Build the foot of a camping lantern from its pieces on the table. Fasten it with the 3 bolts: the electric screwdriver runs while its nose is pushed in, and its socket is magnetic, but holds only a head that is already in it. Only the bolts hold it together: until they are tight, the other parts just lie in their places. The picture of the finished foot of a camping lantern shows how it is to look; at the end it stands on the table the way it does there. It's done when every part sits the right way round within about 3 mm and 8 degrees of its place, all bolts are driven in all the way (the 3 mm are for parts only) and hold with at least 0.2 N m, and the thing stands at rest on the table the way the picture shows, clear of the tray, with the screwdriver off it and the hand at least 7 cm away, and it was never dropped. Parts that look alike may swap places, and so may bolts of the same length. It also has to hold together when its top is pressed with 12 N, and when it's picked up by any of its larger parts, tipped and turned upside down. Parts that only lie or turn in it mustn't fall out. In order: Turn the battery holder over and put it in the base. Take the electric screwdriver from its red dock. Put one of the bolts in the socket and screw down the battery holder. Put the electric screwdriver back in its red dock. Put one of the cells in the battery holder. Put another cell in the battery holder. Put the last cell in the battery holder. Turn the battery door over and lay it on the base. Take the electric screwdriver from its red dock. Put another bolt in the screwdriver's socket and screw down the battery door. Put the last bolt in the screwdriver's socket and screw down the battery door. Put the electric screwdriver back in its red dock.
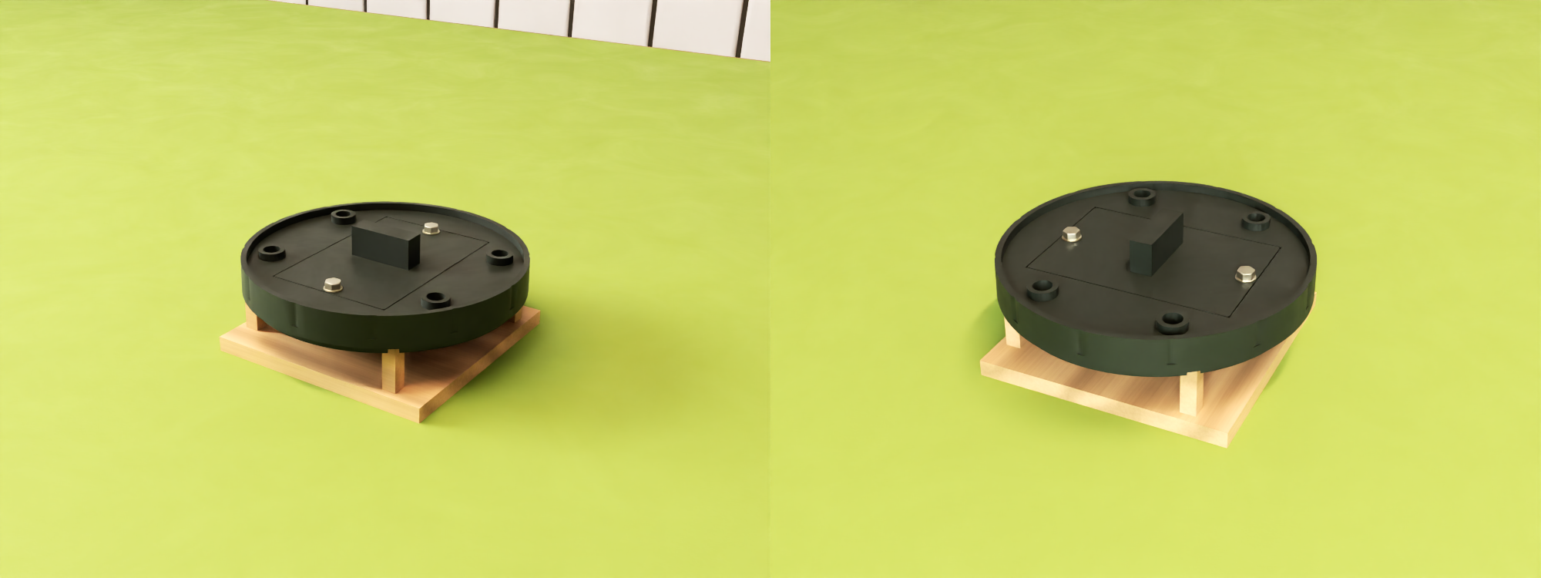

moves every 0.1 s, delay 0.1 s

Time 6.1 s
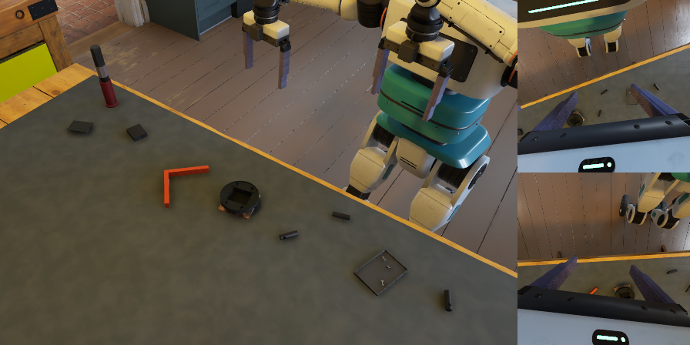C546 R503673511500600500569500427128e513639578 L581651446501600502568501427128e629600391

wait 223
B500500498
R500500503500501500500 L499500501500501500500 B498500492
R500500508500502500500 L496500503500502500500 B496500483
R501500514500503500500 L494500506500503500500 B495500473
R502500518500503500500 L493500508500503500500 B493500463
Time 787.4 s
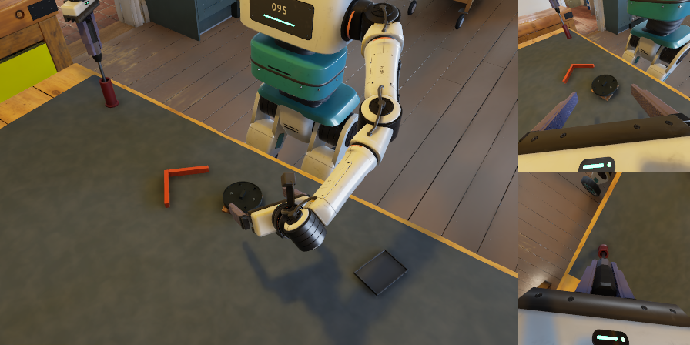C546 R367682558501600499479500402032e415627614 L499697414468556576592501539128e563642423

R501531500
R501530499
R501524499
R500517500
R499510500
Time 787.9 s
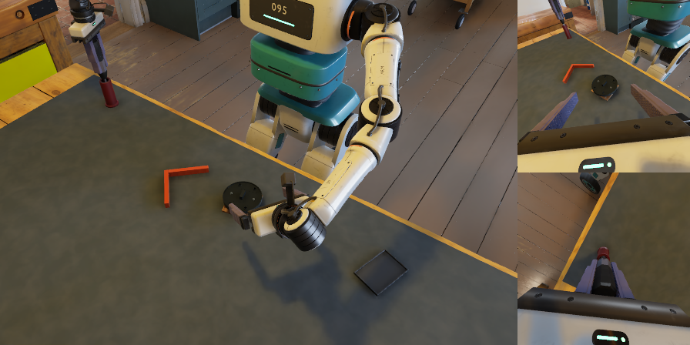C546 R367698558501600499479500402032e415629615 L499697414468556576592501539128e563642423

R499507500
R500504500
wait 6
R500500499500500500523
hold
hold
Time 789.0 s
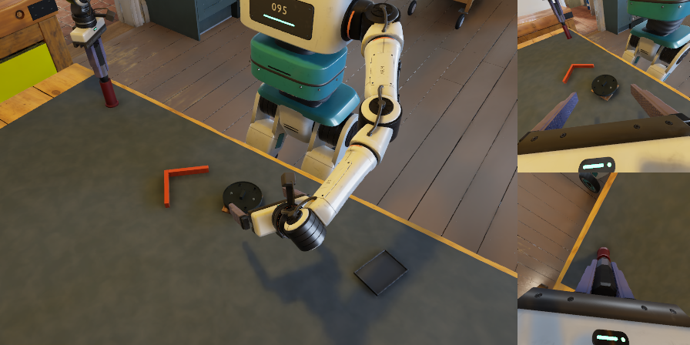C546 R367700558501600499479500402032e415629614 L499697414468556576592501539128e563642423

hold
hold
hold
R500500501
R501496501
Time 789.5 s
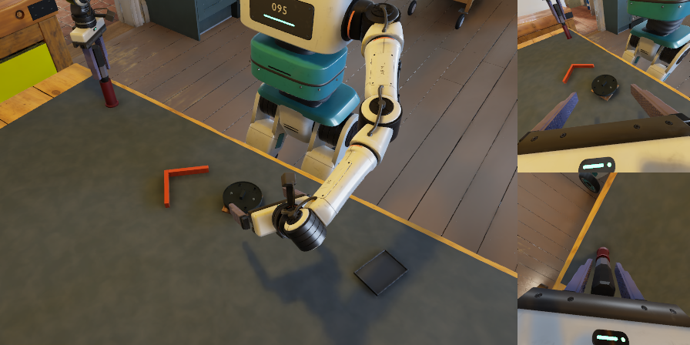C546 R367700558501600499479500402055e415629614 L499697414468556576592501539128e563642423

R501490501
R500479501
R499468501
R499460500
R501456499
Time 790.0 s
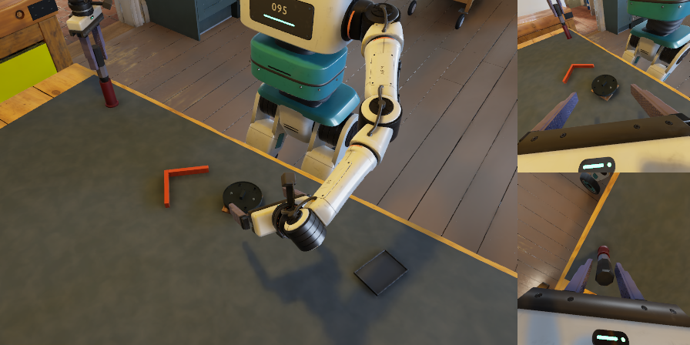C546 R366686558501600499479499402055e415628615 L499697414468556576592501539128e563642423

R501457499
R499461500
R499471500
R499482500
R499491500
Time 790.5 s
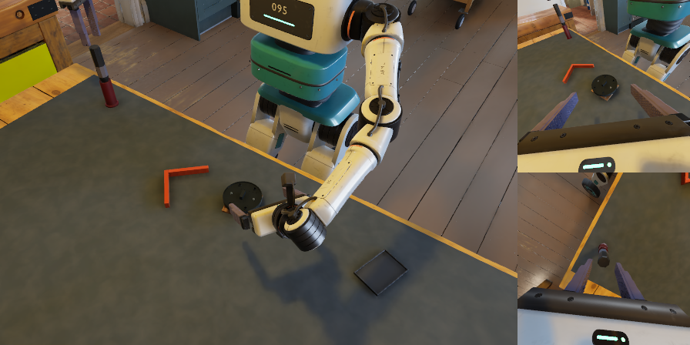C546 R366668558501600499479499402055e413625611 L499697414468556576592501539128e563642423

hold
hold
hold
hold
hold
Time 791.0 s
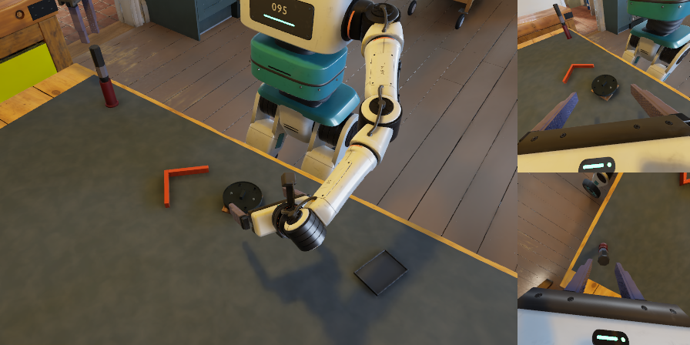C546 R366667558501600499479500402055e413625611 L499697414468556576592501539128e563642423

hold
hold
hold
hold
hold
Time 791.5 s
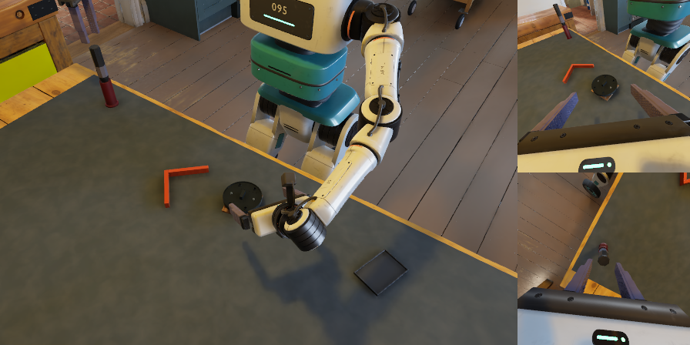C546 R366667558501600499479500402055e413625611 L499697414468556576592501539128e563642423

done
